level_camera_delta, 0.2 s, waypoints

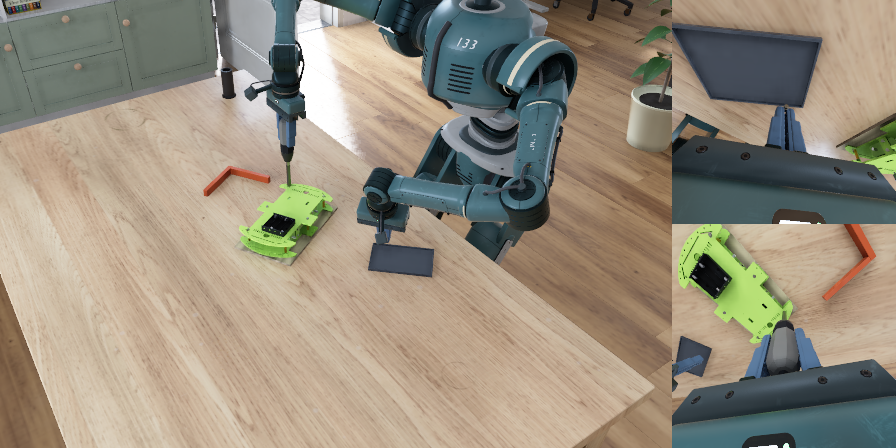R -123 823 1407, -3 100 -2, -55 0 83, 31. L 114 974 1207, 10 93 34, -95 -1 31, 2. Base. Camera 1017, 0 61 79, 100 0 0

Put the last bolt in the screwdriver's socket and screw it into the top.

R500507501501500500469 L492466501502509505498 B500500500
